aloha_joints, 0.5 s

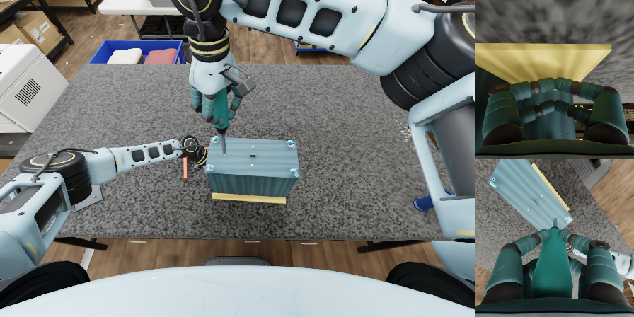R joints 103 8 -82 86 -79 101 126, 422 40 1141, 1 -2 -100, -70 71 -2, 11, tips 19 -14 129, 19 13 129, -19 8 128, -19 -8 128. L joints 58 30 -97 71 -63 38 12, 463 21 780, -4 -67 -74, 100 -7 0, 0, tips 19 6 108, 19 -5 108, -19 -6 108, -19 6 108. Torso joints 753. Base. Head 0 58. Camera 124 1 1438, 53 0 -85, 0 -100 0
[1.005, 0.520, -1.688, 1.248, -1.102, 0.670, 0.205, 0.00, 0.019, 0.006, 0.108, 0.019, -0.005, 0.108, -0.019, -0.006, 0.108, -0.019, 0.006, 0.108, 1.789, 0.138, -1.438, 1.509, -1.378, 1.758, 2.194, 0.10, 0.019, -0.014, 0.129, 0.019, 0.013, 0.129, -0.019, 0.008, 0.128, -0.019, -0.008, 0.128, 0.753, 0.000, 0.000, 0.000, 0.001, 1.013]

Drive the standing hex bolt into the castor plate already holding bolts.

[1.006, 0.520, -1.689, 1.249, -1.103, 0.669, 0.207, 0.00, 0.019, 0.004, 0.106, 0.019, -0.002, 0.105, -0.019, -0.002, 0.105, -0.019, 0.001, 0.105, 1.786, 0.008, -1.439, 1.387, -1.363, 1.751, 2.205, 0.00, 0.016, 0.009, 0.117, 0.026, -0.024, 0.100, -0.010, -0.016, 0.113, -0.010, 0.017, 0.112, 0.753, 0.000, 0.000, 0.000, 0.000, 1.013]
